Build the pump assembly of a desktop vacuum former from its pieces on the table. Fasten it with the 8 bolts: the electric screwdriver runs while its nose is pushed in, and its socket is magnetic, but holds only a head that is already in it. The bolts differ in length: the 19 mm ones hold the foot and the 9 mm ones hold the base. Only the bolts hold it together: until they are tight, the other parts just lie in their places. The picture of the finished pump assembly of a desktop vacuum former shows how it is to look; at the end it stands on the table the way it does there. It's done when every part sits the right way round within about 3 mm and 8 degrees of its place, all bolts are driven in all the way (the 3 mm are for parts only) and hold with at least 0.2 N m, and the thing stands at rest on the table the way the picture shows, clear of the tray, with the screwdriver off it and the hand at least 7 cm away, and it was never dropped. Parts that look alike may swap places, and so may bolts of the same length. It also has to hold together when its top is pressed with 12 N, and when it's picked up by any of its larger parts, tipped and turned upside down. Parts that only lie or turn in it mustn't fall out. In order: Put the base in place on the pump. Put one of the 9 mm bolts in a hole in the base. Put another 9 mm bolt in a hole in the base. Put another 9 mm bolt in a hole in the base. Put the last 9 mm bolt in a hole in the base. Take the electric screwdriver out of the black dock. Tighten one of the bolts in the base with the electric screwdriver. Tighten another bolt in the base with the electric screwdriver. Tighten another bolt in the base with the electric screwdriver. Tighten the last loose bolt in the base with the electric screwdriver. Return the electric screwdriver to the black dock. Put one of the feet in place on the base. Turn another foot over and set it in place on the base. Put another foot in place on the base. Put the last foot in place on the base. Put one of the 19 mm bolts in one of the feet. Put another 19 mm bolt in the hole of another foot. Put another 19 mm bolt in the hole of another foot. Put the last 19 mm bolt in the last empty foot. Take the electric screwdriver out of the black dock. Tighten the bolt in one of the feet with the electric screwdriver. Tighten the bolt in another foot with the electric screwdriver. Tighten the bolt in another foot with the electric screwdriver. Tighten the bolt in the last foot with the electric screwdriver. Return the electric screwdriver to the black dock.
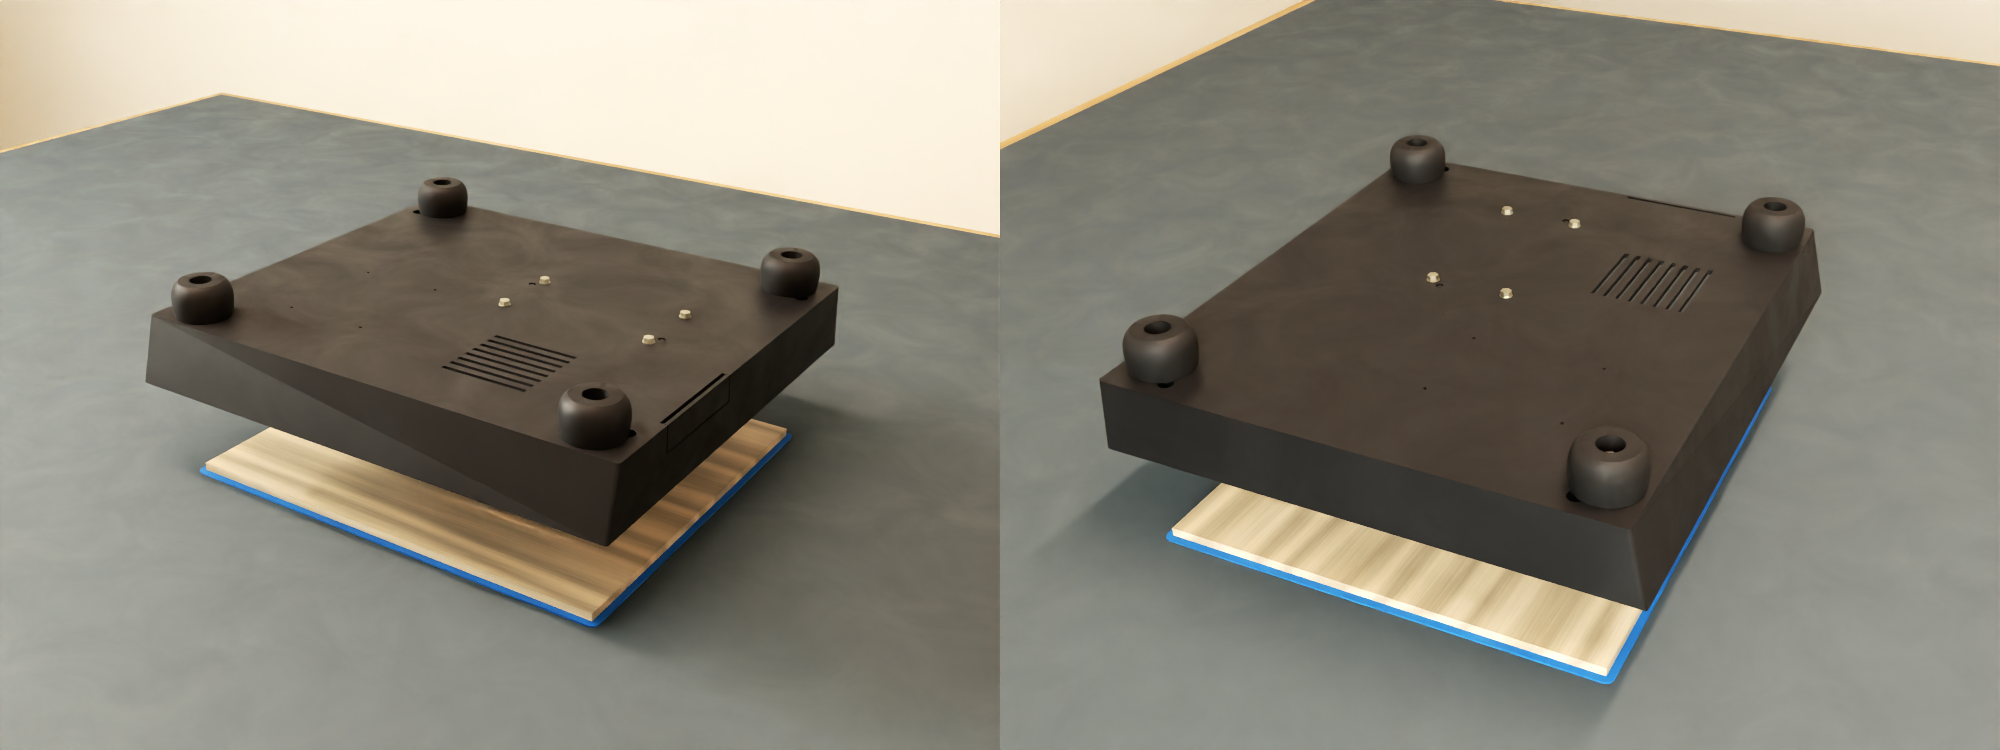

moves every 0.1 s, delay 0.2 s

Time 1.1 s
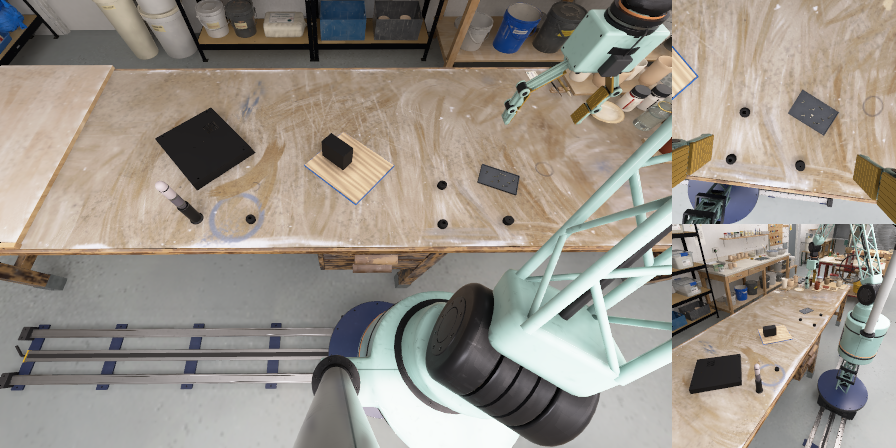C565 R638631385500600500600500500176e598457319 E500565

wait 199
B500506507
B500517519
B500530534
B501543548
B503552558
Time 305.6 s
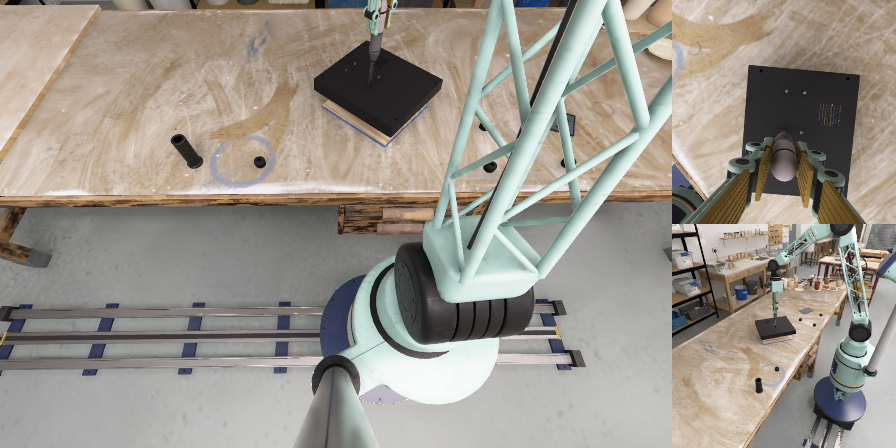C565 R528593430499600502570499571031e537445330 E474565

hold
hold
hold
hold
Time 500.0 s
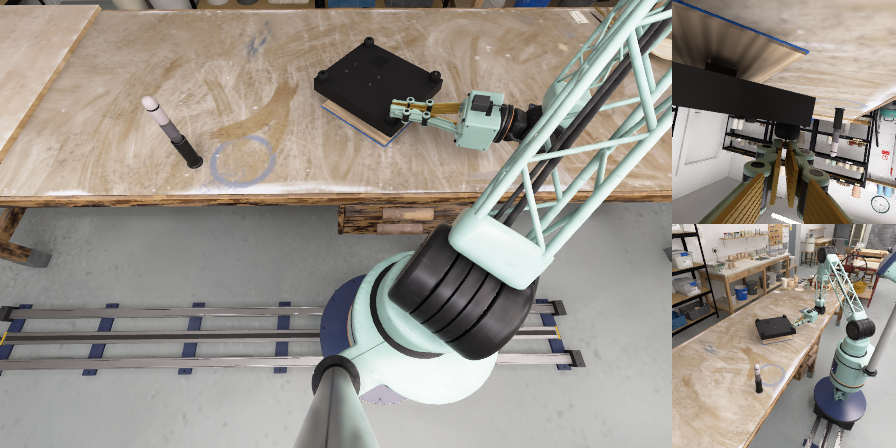C565 R544628393406511533467503406006e626501369 E474565

hold
hold
hold
R500497500
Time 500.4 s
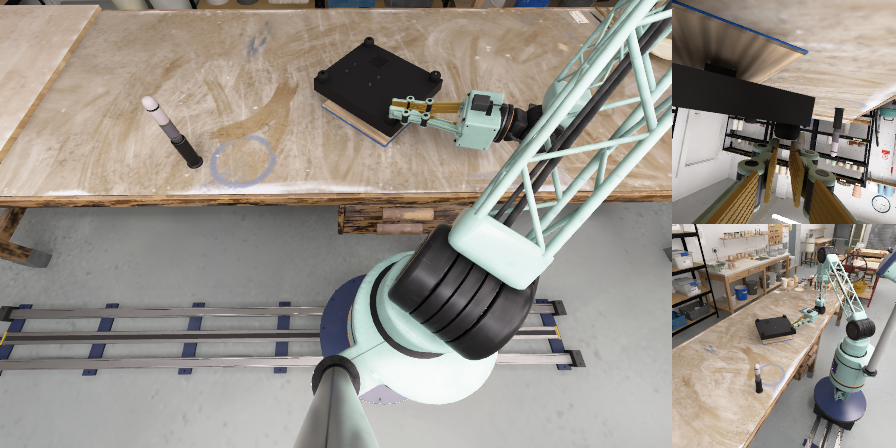C565 R544628393406511533467502406016e626500369 E474565

R500489500
R508485500502498498495
R525487503506496494500
R543494506510493490500
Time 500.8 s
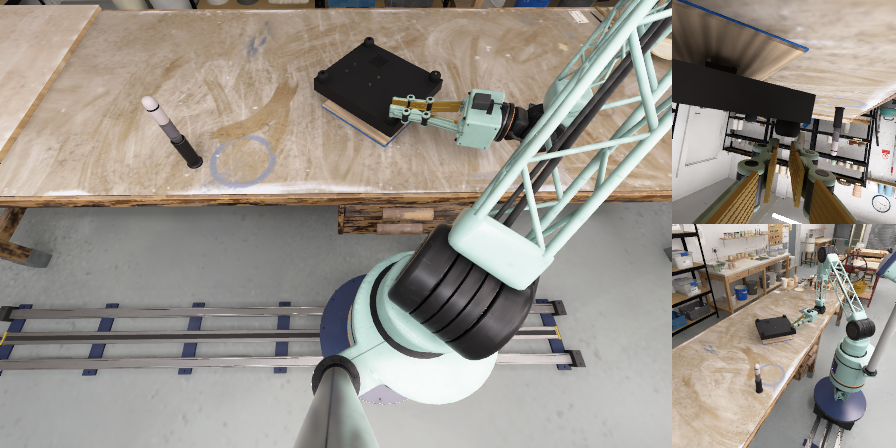C565 R544626392406511533467502406016e625498368 E474565

R553503509511491487505
R557510510511490485500
R559513510511490484500
R559513509511489484500
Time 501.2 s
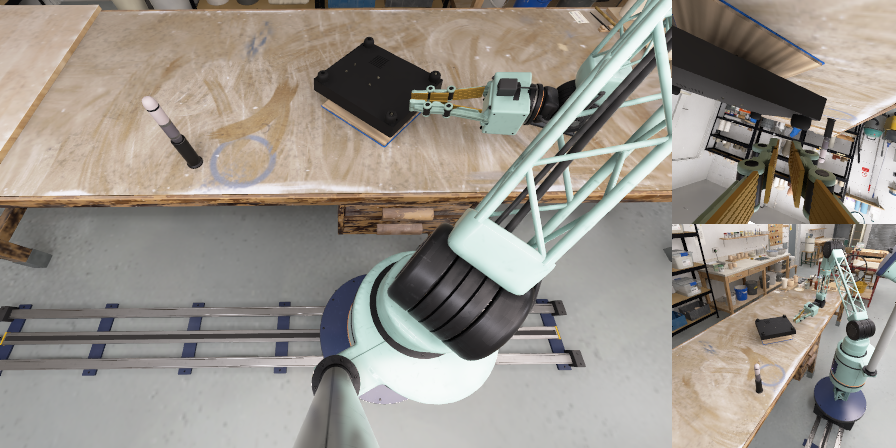C565 R559623395406520526477517404016e626490358 E474565

R557512509510489483500
R557512510508489483500
R557511509507489483500
R559512510506488482500
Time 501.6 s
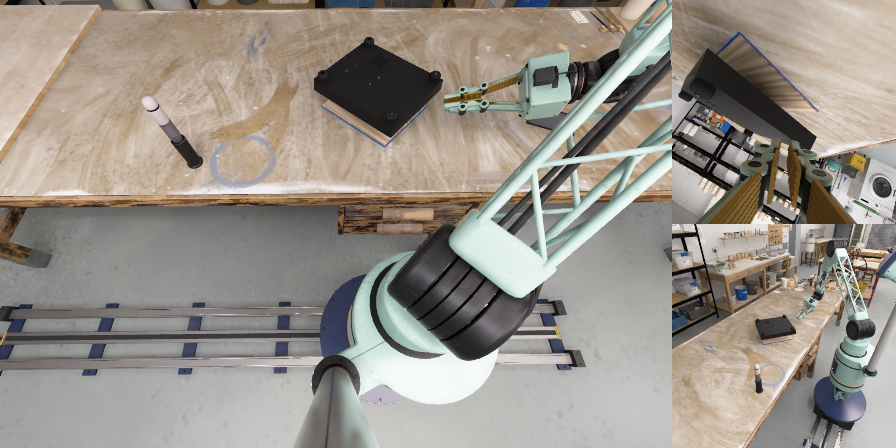C565 R584628398408537515499535406011e629488353 E474565

R558511509505488482500
R558512510504489481500
R558513510504489481500
R558513510503489480500
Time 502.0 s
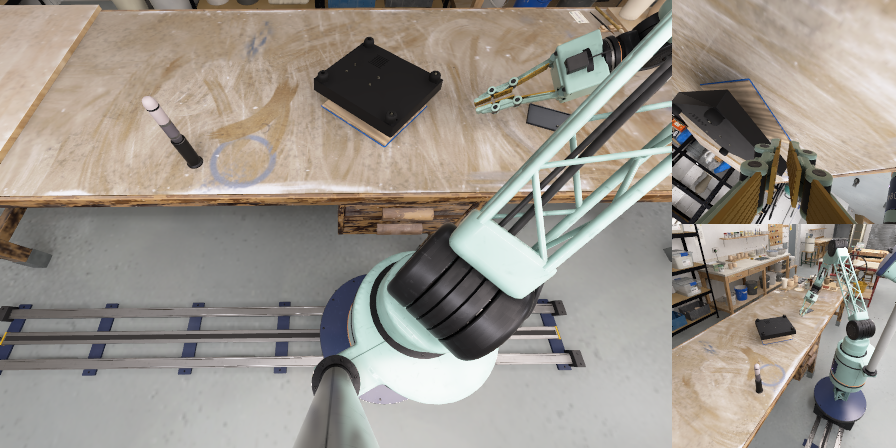C565 R608632402418557504523540412011e630487352 E474565

R559514510502490480500
R558513508502491479500
R558512508502491478500
R557512508501491477500
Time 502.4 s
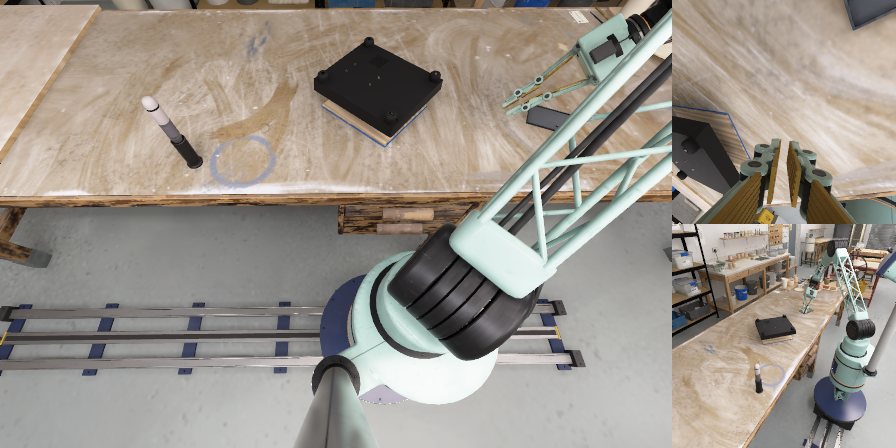C565 R633637406434575495546536419011e630488353 E474565

R558513509501492477500
R559513511502492477500
R560512512504492476500
R559511512504492476500
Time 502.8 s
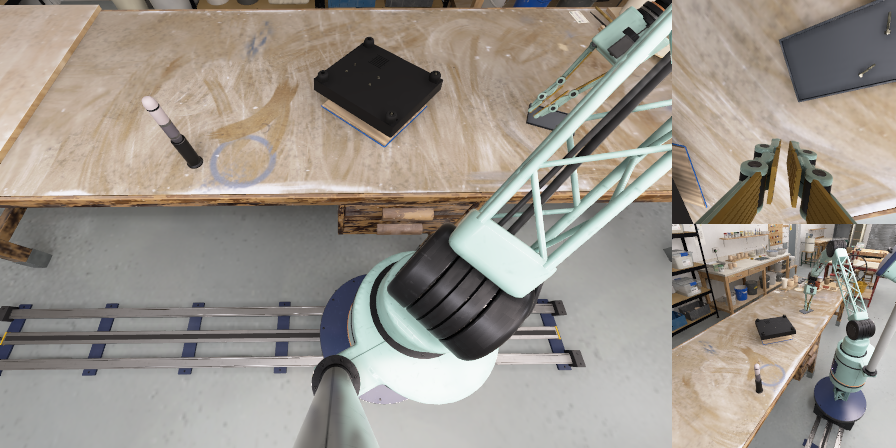C565 R657642409458590490564522426011e629489354 E474565

R555511510505492477500
R548512508504492479500
R539512506504493482500
R528513505503495487500
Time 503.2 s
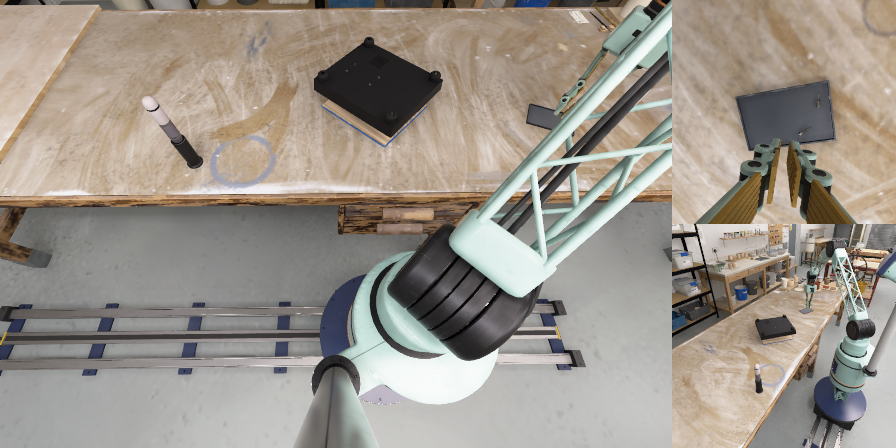C565 R681647413486599492575506435011e629489355 E474565

R514515502
R504515500501499496500
hold
hold
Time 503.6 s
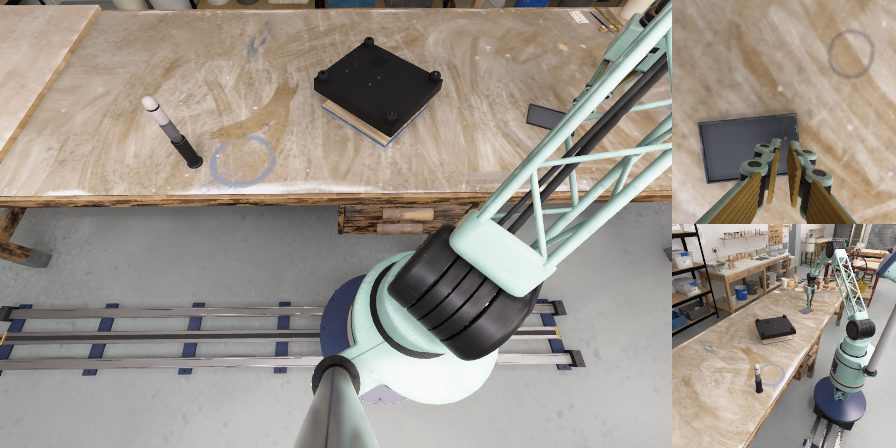C565 R694652415501600495580496440011e629490355 E474565

R500500500
hold
hold
hold
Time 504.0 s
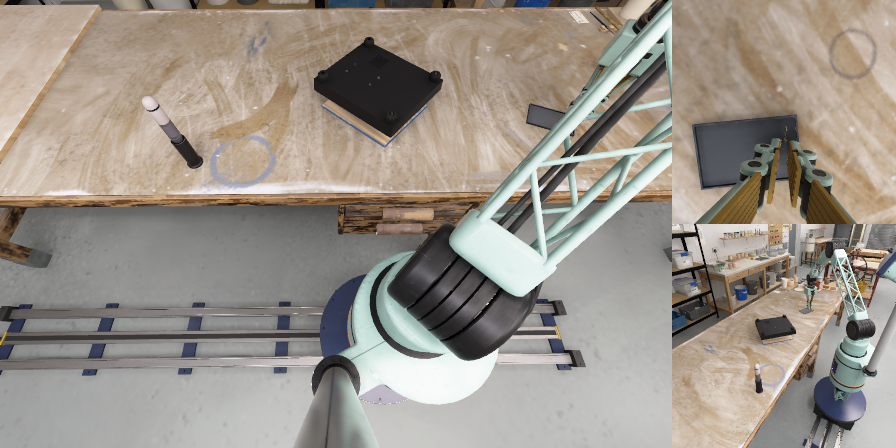C565 R694654415504600496580495440011e629490356 E474565

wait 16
R499499499500503501500
R496498499499508502500
R493497498499516503500
R490496498499523505500
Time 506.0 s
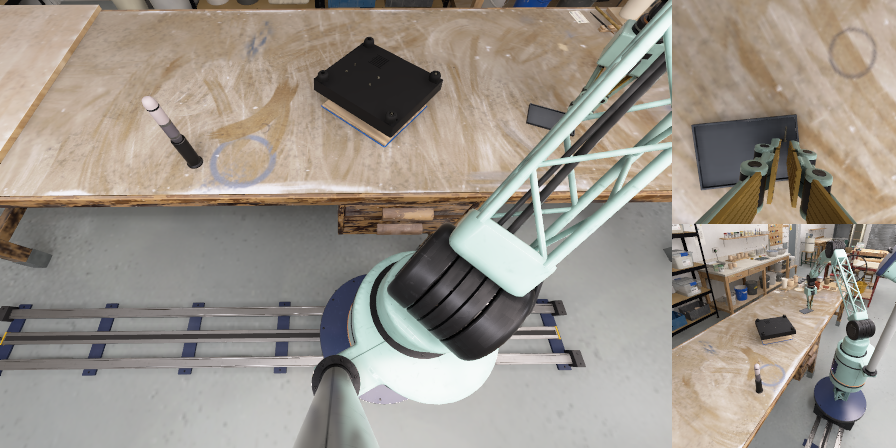C565 R693654415503600496579495439011e629490356 E474565

R488493496498529507500
R487492497497532508500
R486493497496534508500
R488495497496534509500
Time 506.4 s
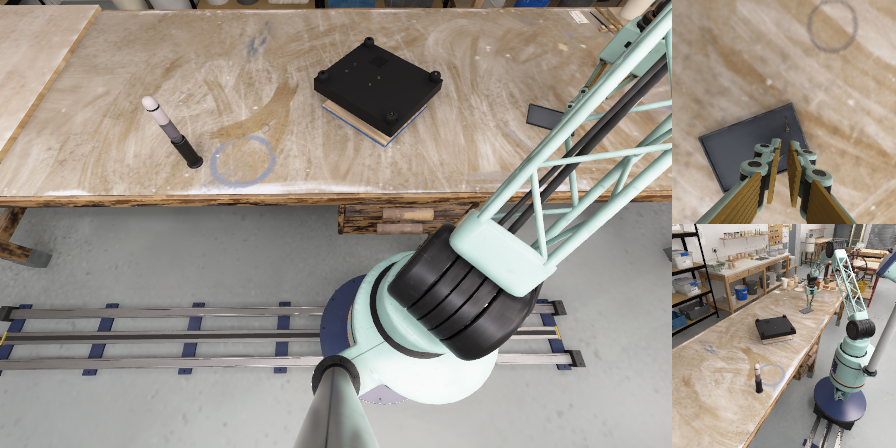C565 R690652414495600494557498418011e630490355 E474565

R489498497496529508500
R490501497497522507500
R492506498498513505500
R498512498
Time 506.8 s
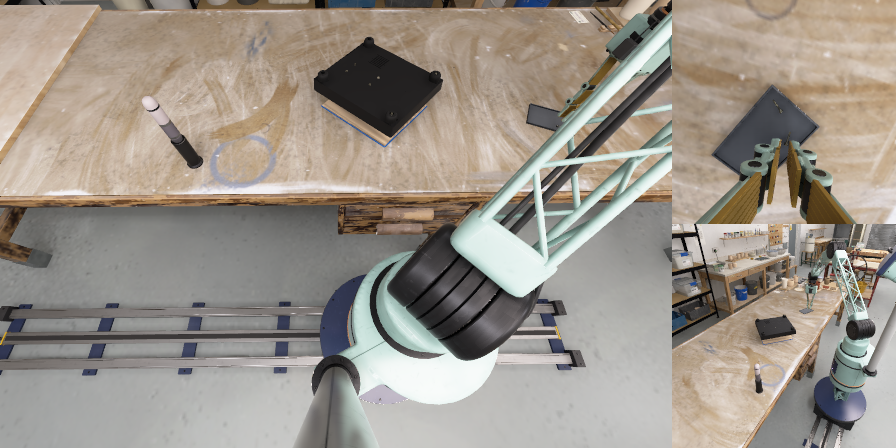C565 R684650412482598494514496401011e633492354 E474565

R500512500
hold
hold
hold
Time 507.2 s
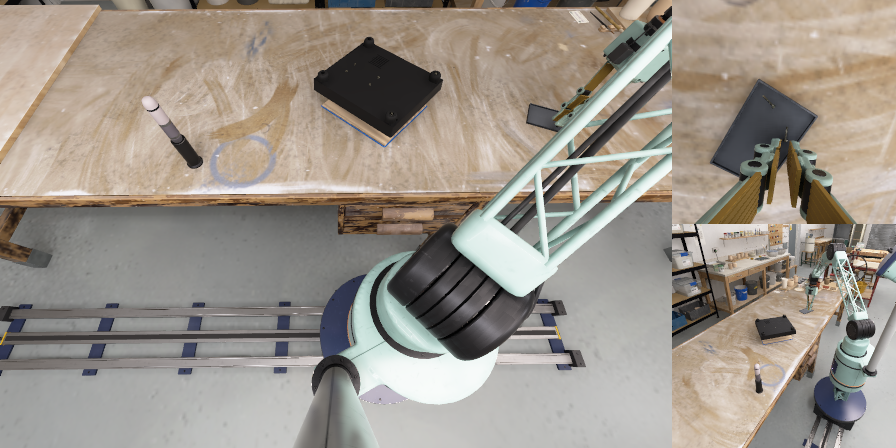C565 R682654412477597494502495400011e635495355 E474565

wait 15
R499501500
R499504499
R498507499
R498508498
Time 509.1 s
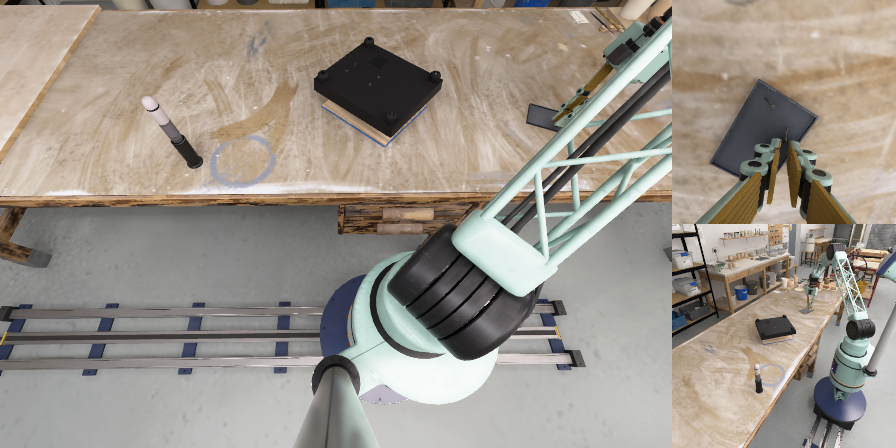C565 R682654412477597495503495400011e636495355 E474565

R499506499
R500503499
hold
hold
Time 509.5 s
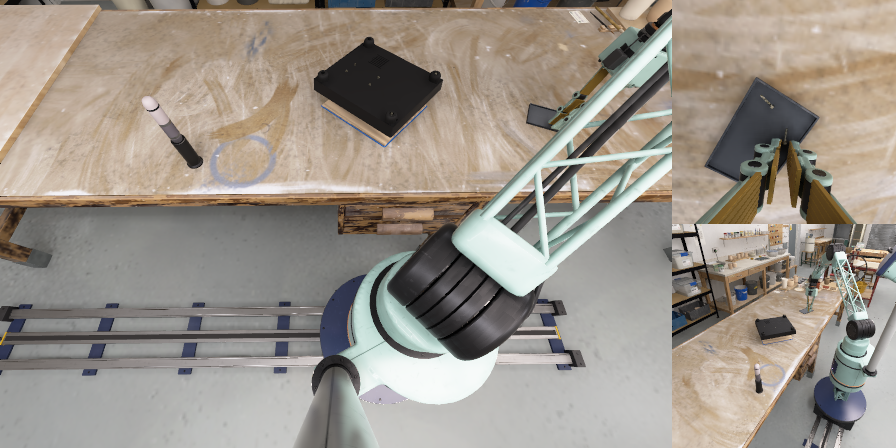C565 R682656411477597495503495400011e636496355 E474565

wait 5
R500501500500500500496
R500502500
hold
hold
hold
hold
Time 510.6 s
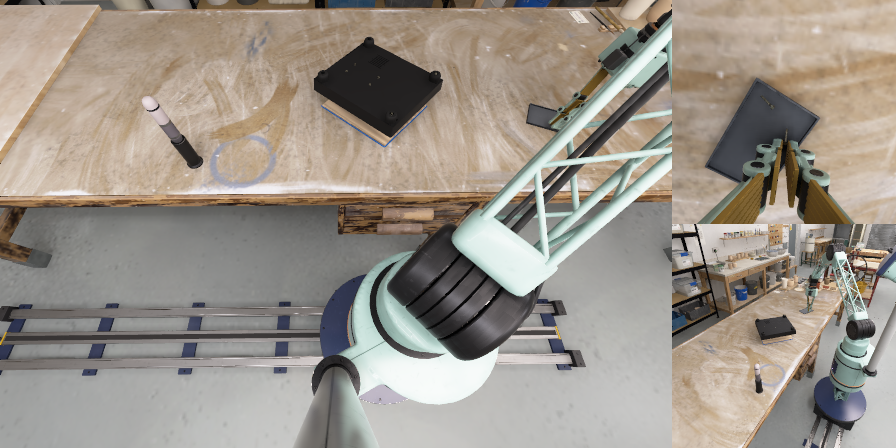C565 R682656411477597495503495400007e636496355 E474565

R500502499500500500497
hold
hold
hold
hold
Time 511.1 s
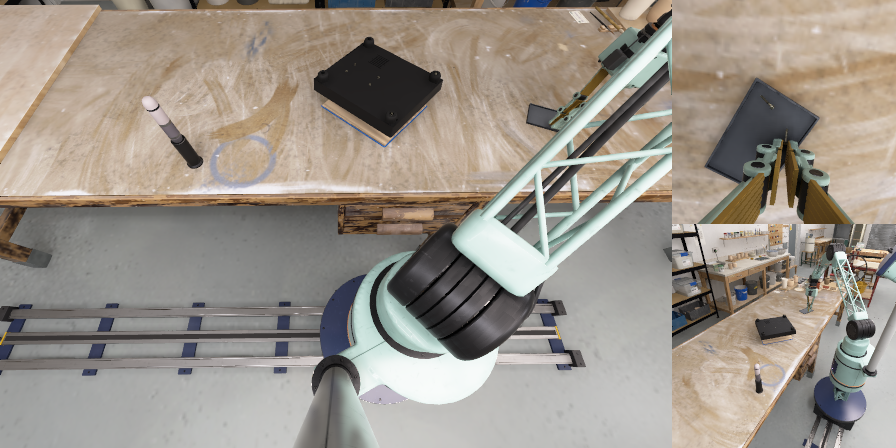C565 R682656411478597495503495400006e636496355 E474565

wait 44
R499499500
R499492500
R493484503500500502500
R479480510500501506500
R464483517500502510500
R453486522500502514500
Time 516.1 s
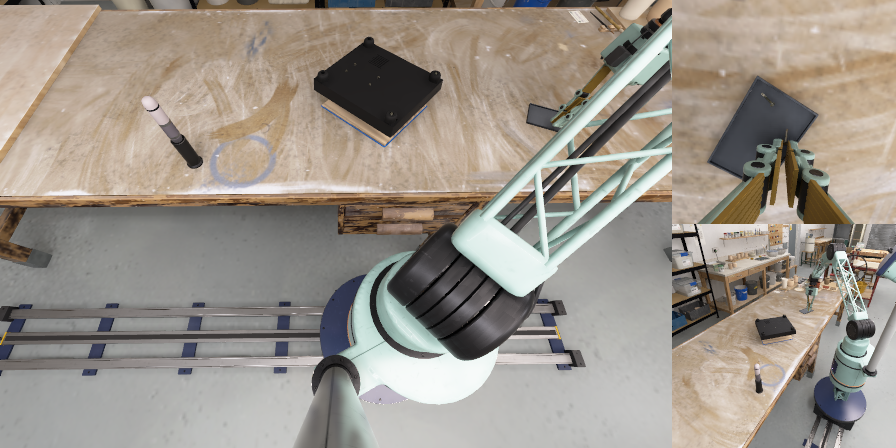C565 R681653412477597495503495400006e635494354 E474565

R447488524501501516500
R446489526501501517500
R446488527502502518500
R447488526502502518500
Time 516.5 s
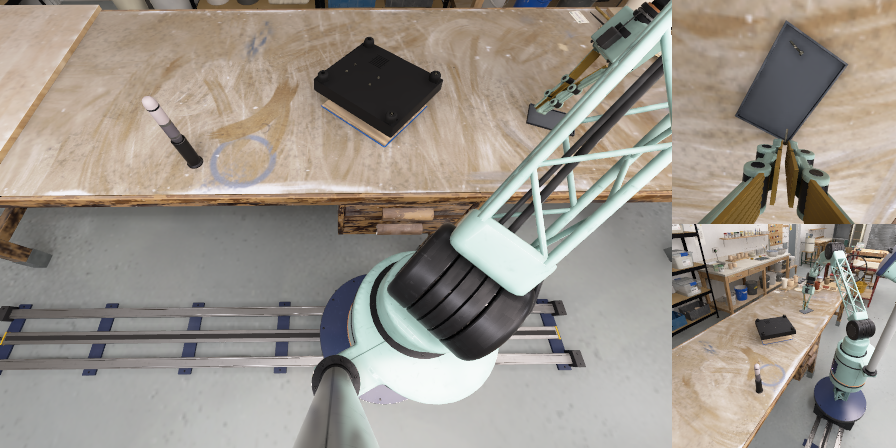C565 R663647420462592496501496400006e631494358 E474565

R445488525502502519500
R445488526502502519500
R446488526502503519500
R446488525502503518500
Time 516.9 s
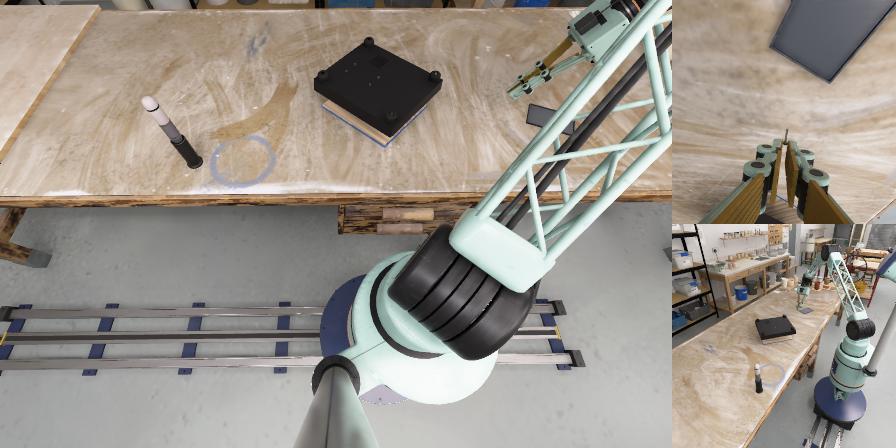C565 R641642431443582498500498400006e628497364 E474565

R446488525502503518500
R446487525502502518500
R446487525501502519500
R445487525501502519500
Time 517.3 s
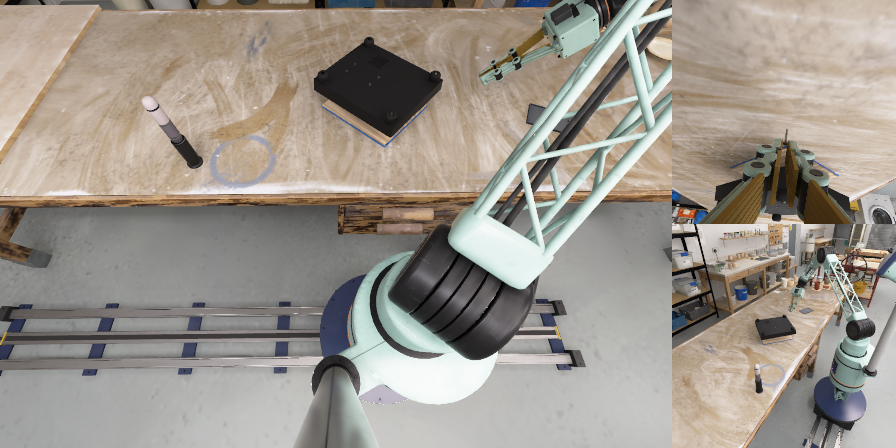C565 R618637441426568501497499400006e625501371 E474565

R445488525501503518500
R446488524500503518500
R447489524500502518500
R449489524500501518500
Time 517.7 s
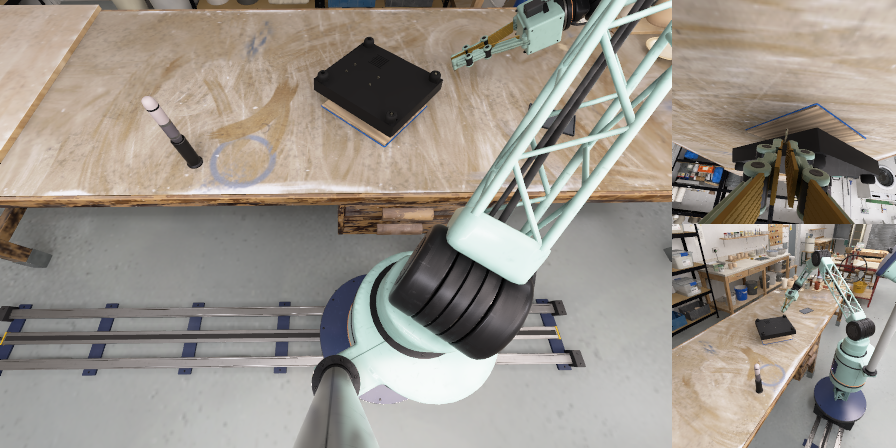C565 R595631452413550503496499400006e620507380 E474565

R449488524500501518500
R448489525500501518500
R446490525500501518500
R447489525500500518500
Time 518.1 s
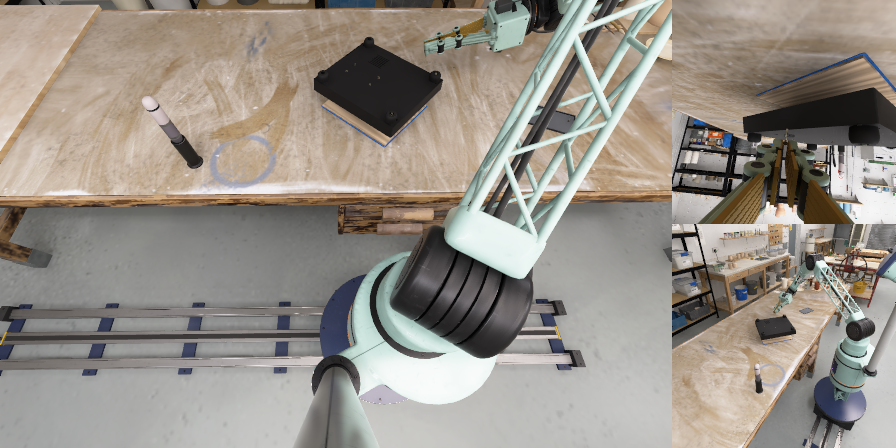C565 R574626462404529503496496400006e614515390 E474565

R449489523501500518500
R450490522502500518500
R454493520502500516500
R463499517502500513500
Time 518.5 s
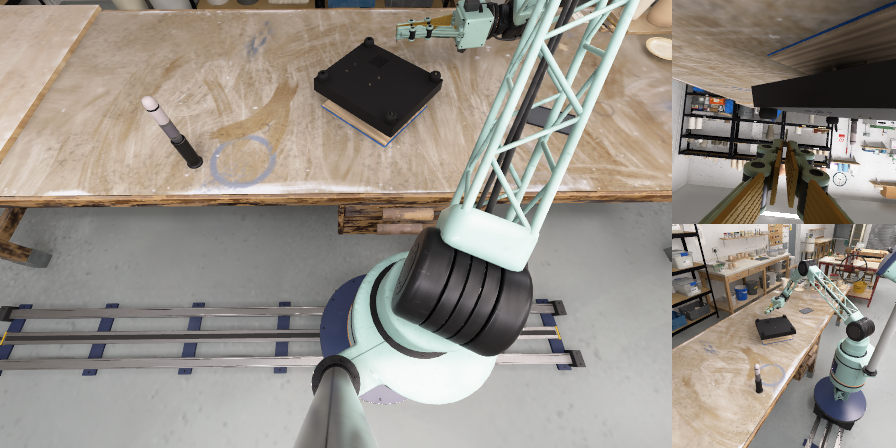C565 R552622472400507501499496400006e604526401 E474565

R474506512501500509500
R487513507501501505500
R496514503
R500508501
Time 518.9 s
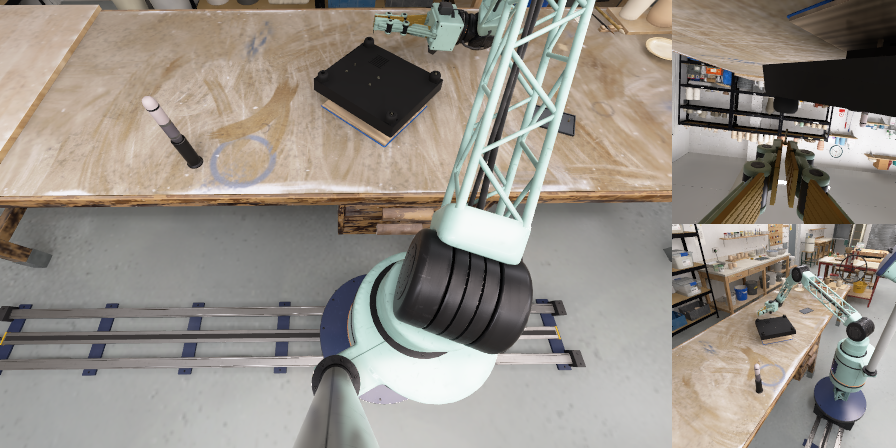C565 R536621479400491498502498400006e594537410 E474565

hold
R500500500500501500500
hold
hold
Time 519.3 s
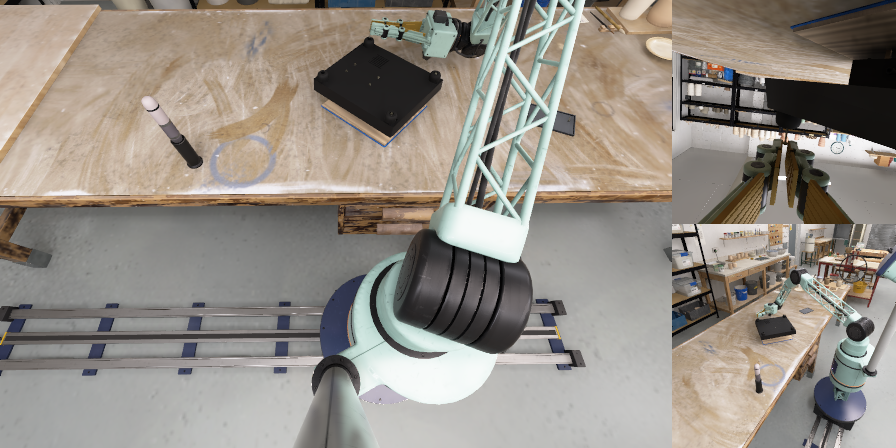C565 R535624480401489499501499400006e594541412 E474565

hold
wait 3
R500501500
R500504500500499500500
R500506500
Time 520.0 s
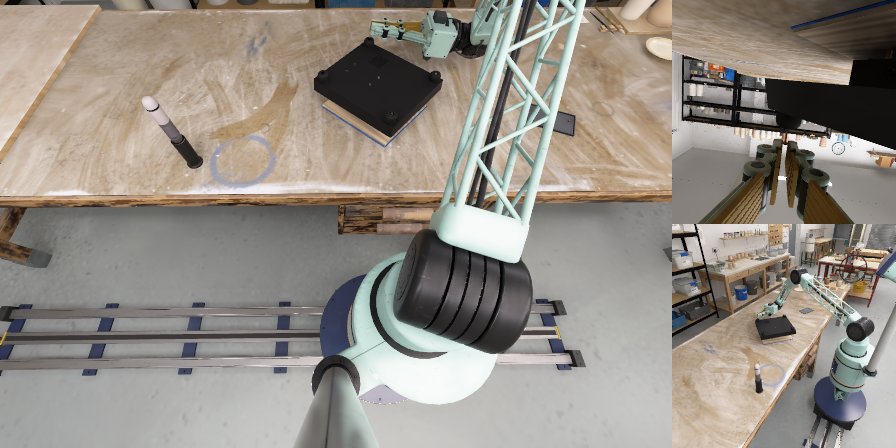C565 R535625480401489500500499400006e594541411 E474565

R500507500500499500500
R500505500
R499503500
hold
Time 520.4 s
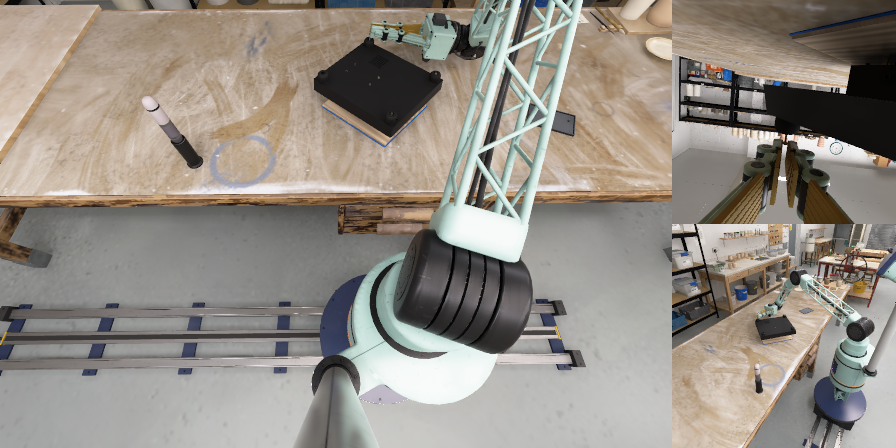C565 R535627480401489498502499400006e594543412 E474565

hold
hold
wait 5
R501501500500500501500
R501502500500501501500
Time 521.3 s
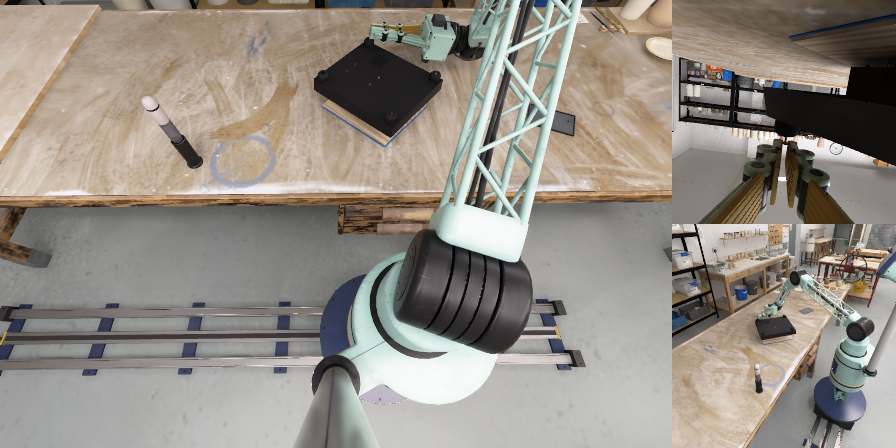C565 R535627479401489499502499400006e594543412 E474565

hold
hold
hold
hold
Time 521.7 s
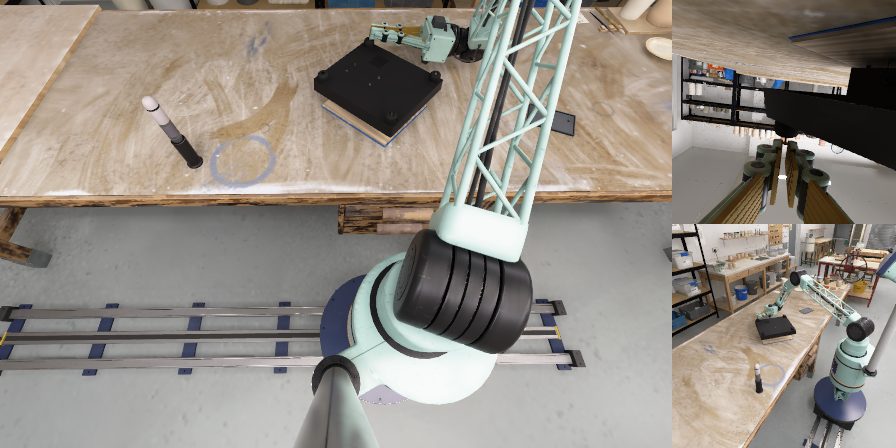C565 R535628479401488500501499400006e594544412 E474565

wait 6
R500502500
hold
R500503500
hold
hold
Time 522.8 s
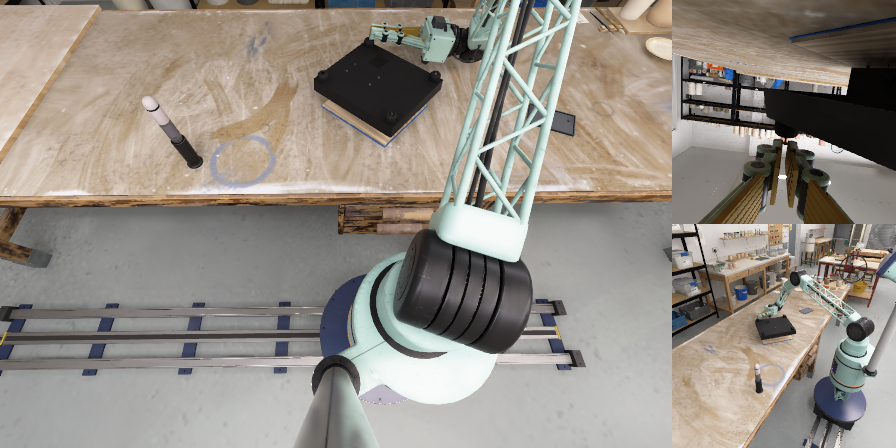C565 R535628480401488499501499400006e594544413 E474565

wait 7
R500505500
R501506500
hold
hold
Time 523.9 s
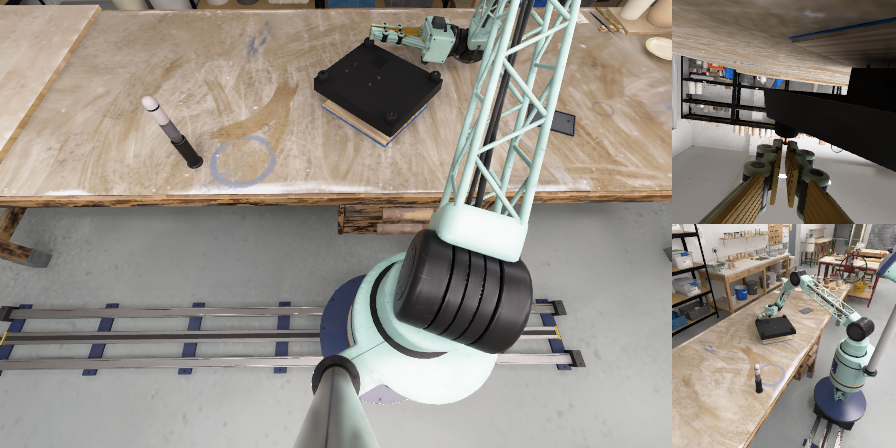C565 R535628480401487499501499400006e594545413 E474565

hold
hold
hold
hold
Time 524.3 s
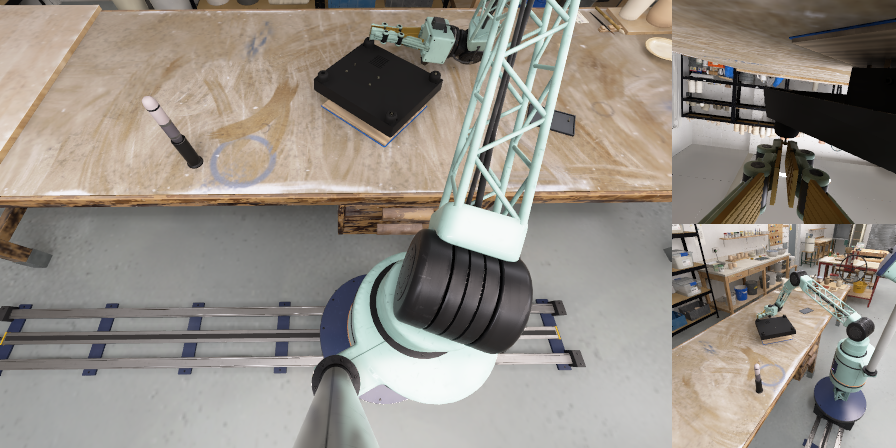C565 R535628480401487499501499400006e594545413 E474565

hold
hold
hold
R500505500
R501501500
R501497500
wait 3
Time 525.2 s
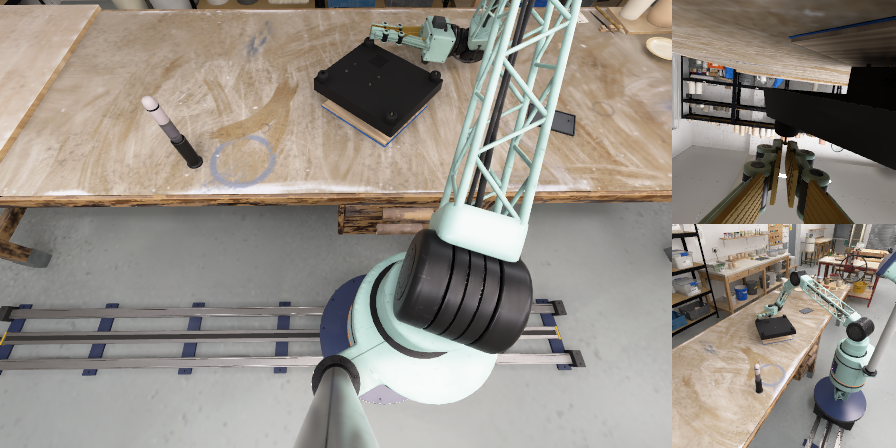C565 R535627479401488499501499400006e594544412 E474565

hold
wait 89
R500502500
R500503500
hold
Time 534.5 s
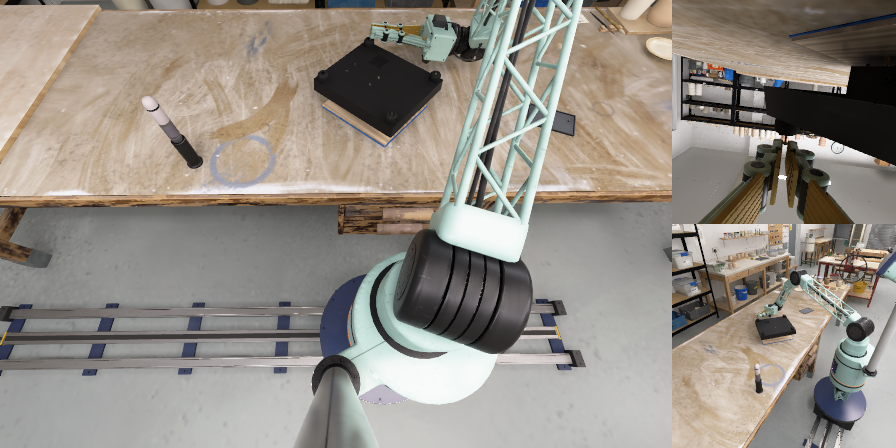C565 R535627479401488499501499400006e595543412 E474565

R500501500
hold
hold
hold
